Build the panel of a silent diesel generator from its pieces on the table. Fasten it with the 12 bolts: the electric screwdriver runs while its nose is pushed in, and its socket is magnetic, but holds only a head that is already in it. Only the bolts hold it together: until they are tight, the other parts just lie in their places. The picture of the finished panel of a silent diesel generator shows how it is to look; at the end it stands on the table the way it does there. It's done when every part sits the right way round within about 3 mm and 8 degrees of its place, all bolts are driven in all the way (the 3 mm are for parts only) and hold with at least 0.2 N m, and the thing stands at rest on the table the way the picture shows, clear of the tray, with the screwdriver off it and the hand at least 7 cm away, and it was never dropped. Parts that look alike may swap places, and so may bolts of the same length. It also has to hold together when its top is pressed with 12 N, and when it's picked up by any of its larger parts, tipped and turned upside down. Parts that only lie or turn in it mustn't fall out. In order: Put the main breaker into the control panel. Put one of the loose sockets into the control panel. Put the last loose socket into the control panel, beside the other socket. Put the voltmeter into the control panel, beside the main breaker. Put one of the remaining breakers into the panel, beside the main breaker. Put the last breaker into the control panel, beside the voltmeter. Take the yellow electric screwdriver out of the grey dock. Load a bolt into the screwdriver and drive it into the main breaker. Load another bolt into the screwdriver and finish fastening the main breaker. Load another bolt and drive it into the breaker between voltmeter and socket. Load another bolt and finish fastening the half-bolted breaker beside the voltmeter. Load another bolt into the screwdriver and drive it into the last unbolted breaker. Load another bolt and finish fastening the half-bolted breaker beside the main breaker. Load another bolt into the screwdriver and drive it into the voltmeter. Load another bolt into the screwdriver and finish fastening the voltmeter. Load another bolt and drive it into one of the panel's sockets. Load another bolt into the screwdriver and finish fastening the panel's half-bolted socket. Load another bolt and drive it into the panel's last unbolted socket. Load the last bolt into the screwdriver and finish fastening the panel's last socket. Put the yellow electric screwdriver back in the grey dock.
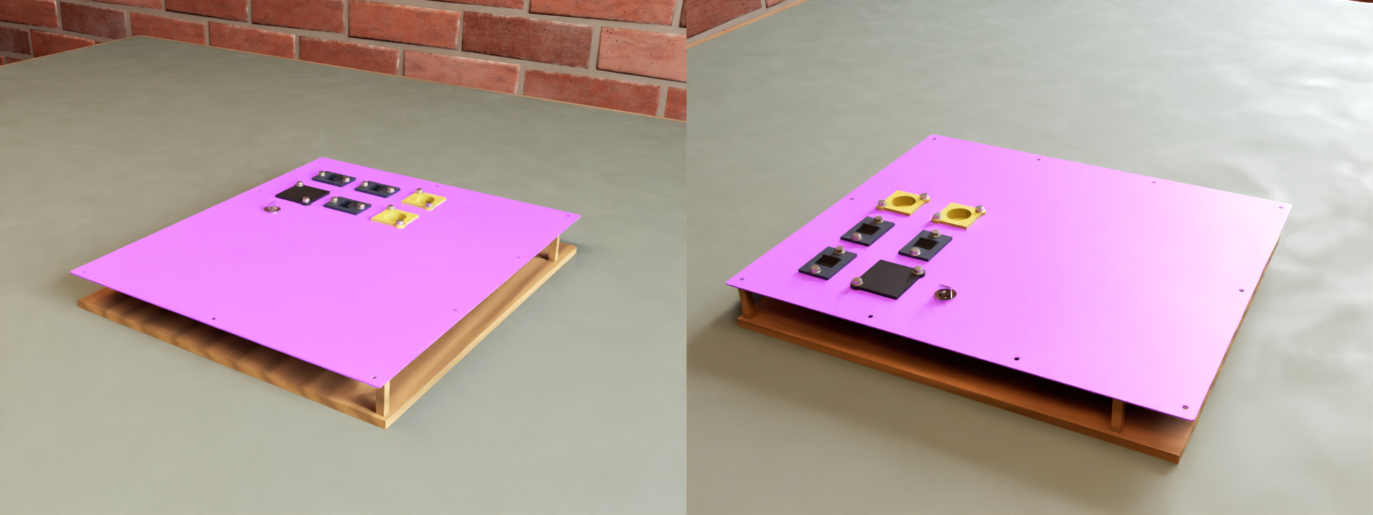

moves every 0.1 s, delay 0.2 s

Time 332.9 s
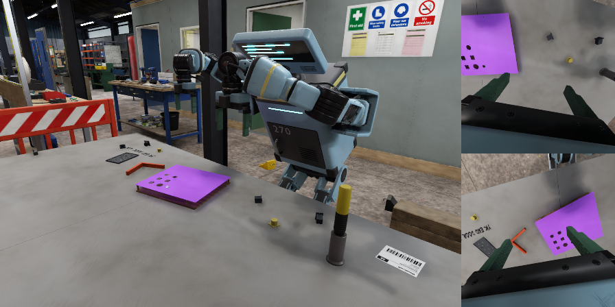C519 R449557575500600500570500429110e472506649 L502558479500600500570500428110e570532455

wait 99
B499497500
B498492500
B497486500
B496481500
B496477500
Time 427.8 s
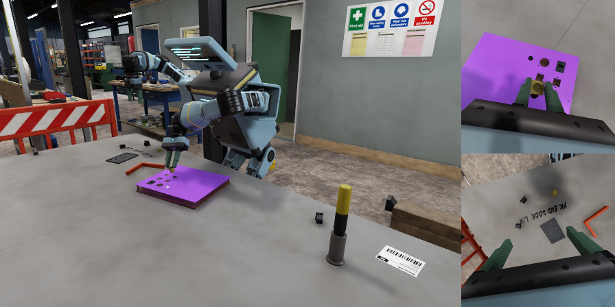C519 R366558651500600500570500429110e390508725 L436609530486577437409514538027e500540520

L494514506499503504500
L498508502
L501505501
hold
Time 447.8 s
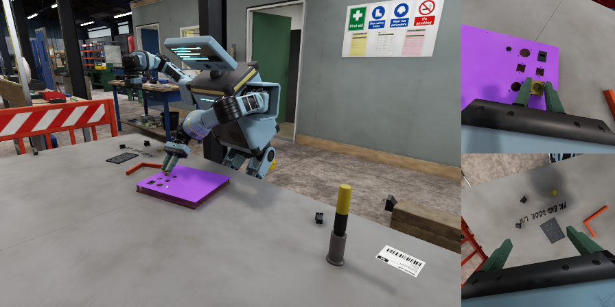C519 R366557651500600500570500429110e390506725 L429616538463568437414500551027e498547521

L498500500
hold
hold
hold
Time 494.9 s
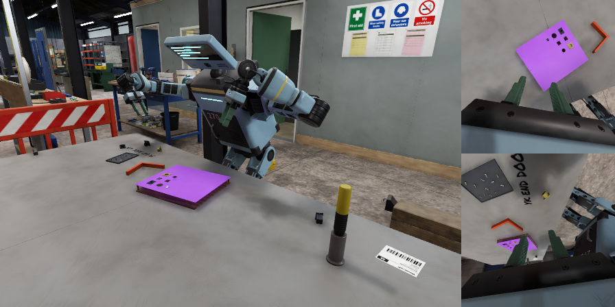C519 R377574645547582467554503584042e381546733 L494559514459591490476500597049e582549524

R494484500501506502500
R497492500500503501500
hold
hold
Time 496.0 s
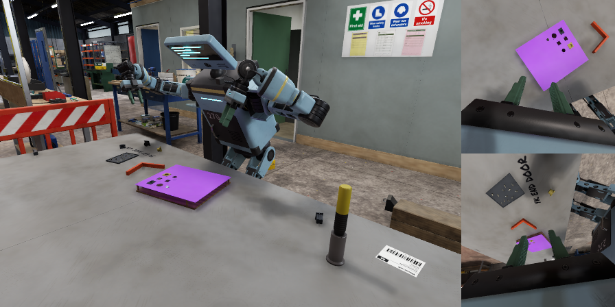C519 R371559646533586462571504571042e381544732 L494559514459591490476500597049e582549524

B487479500
B485476500
B483473500
B481470500
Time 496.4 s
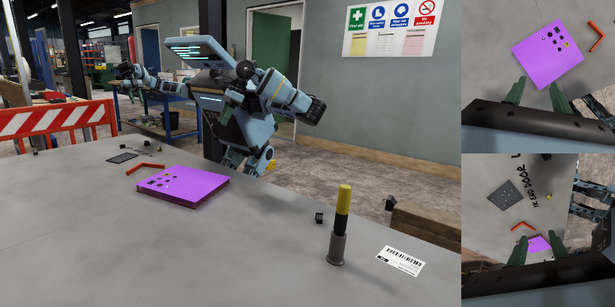C519 R369559653533586462571504571042e379544739 L492559522459591490476500597049e580549531

B480467500
B479465500
B478464499
B477464499
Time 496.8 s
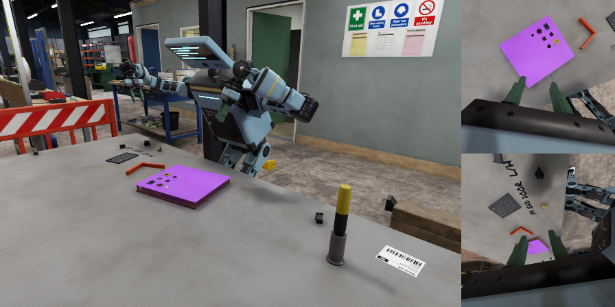C519 R366559668533586462571504571042e375544754 L488559537459591490476500597049e577549547

B478464500
B479465500
B480467500
B482470500
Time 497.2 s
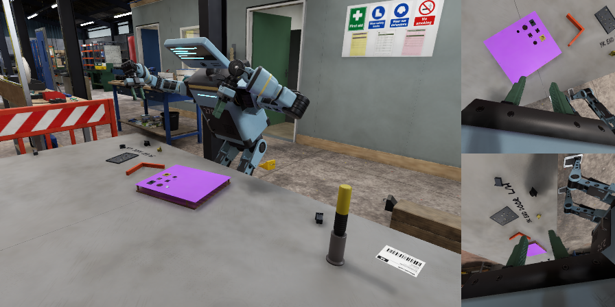C519 R363559685533586462571504571042e371544773 L485559553459591490477500597049e573549565

R501500499 B484474500
B486478500
B488482500
B491486500
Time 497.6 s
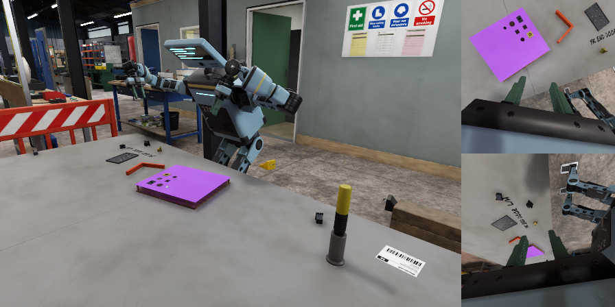C519 R358559703533586462571504571042e368544788 L480559571459591490476500597049e569549580

B495491500
B498496500
hold
hold
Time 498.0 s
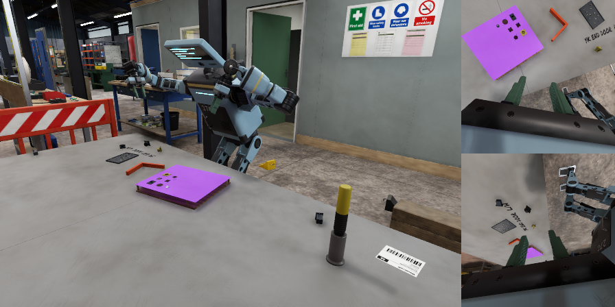C519 R357559710533586462571504571042e366544796 L479559579459591490476500597049e567549588

hold
hold
hold
hold
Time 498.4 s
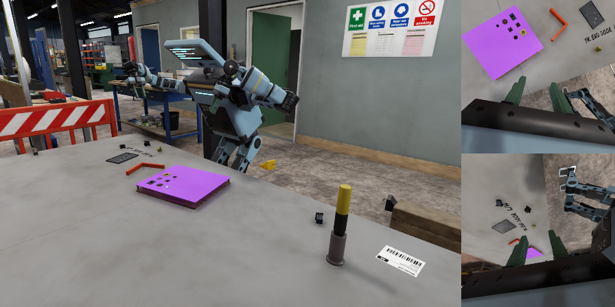C519 R357559710533586462571504571042e366544796 L479559578459591490476500597049e567549588

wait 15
L499499501501499500500
L496495504503496501500
L491490507505491502500
L485483512509485502500
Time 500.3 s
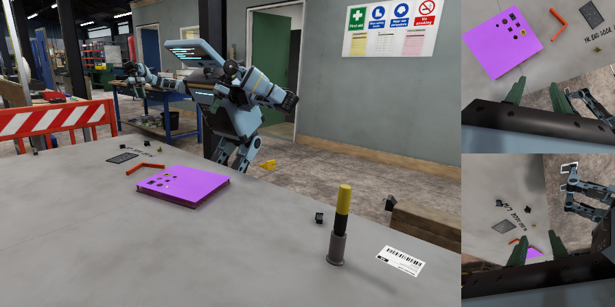C519 R357559710533586462571504571042e366544796 L479559579459591491476499597049e567549588

L480478517513480503500
L475478521515476503500e461496484
L473480523517473503500e464488487
L472483524517472503500e468484490
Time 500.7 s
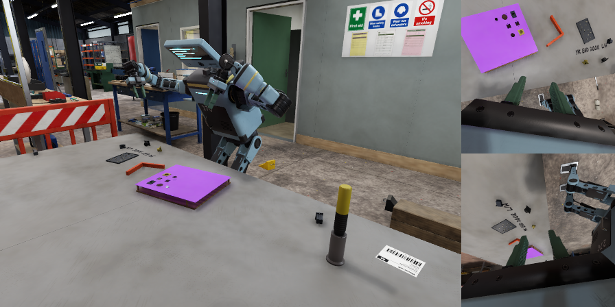C519 R357559710533586462571504571042e366544796 L473552584458590494456486589049e556551582

L472489525517472502505e472484493
Re500499500 L471493525517471502500
L471498525517471501500e470491495
L471503525517472500500
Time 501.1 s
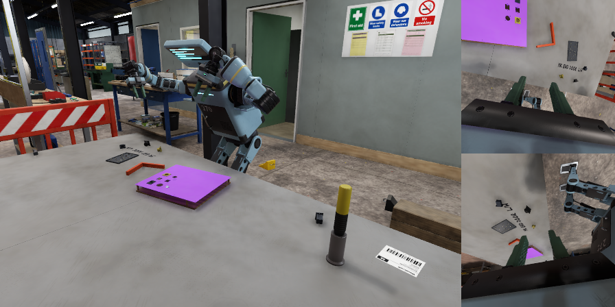C519 R357559710533586462571504571042e366543796 L460545594456590498426465557050e541545577

L470505525517471500500
L470512525517471500500
L469515525516471500500
L469520526515471499500
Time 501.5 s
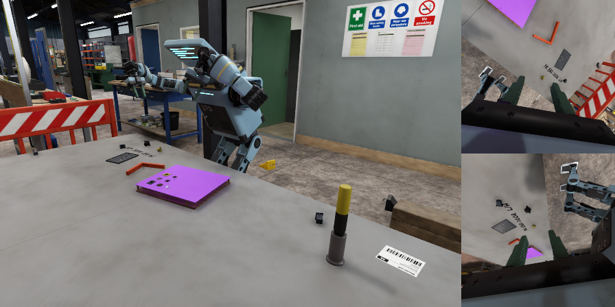C519 R357559710533586462571504571042e366543796 L447546605456590502411456510054e527542576

L470523526514472499500e470502503
Re500501500 L471527525513473500500
L472530525512474500500
L472532525512475499500e469512506
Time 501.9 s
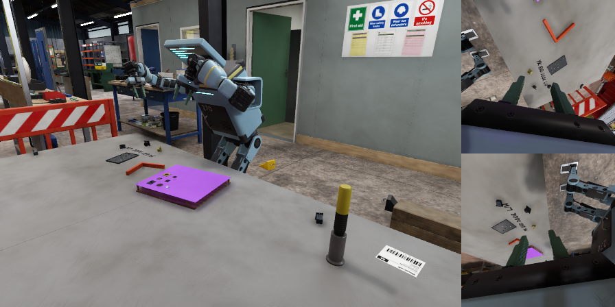C519 R357559710533586462571504571042e366543796 L435553615456590503415460467054e512543576

L473531523511476500500
L474535521510478501500
L475537518509479501500
L476539518508480501500
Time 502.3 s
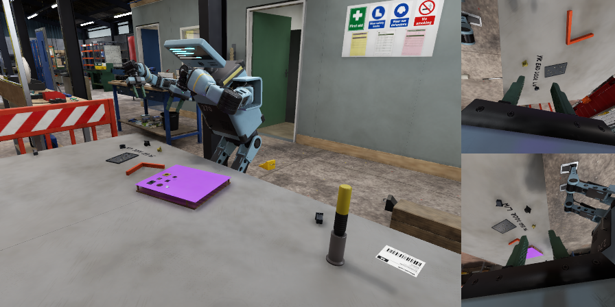C519 R357559710533586462571504571042e366543796 L421568628456590502439471426054e498548579

L478540518507482501500
L479540518507483501500
L481541517507484501500
L483543515506486502500e487526513
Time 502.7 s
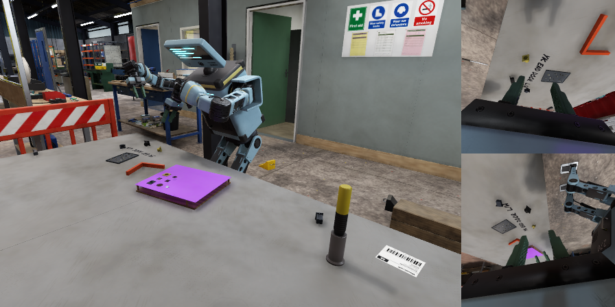C519 R357559710533586462571504571042e366543796 L411585636455589499464481409054e488558584

L485542513505487502500
L487537511504489501500
L489529509504491501500
L492521506503493501500
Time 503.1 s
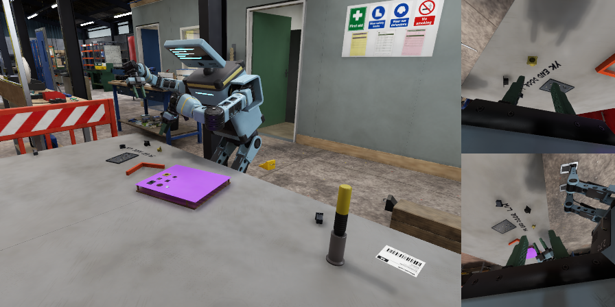C519 R357559710533586462571504571042e366544796 L403604642454589497486489402054e481570590

L495512504501496501500
L498505502
hold
hold
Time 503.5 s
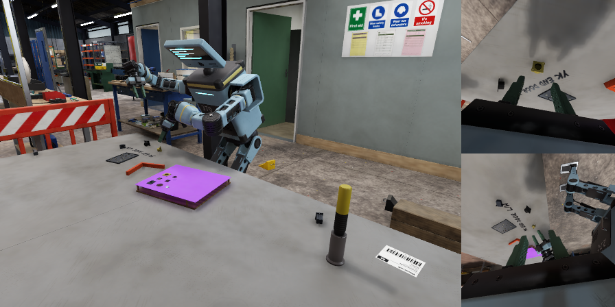C519 R357559710533586462571504571042e366544796 L399613645453588496497493400054e479577595

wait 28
L500501500
L500504500501499500500
L500508500501499500490
L500513500500498500500
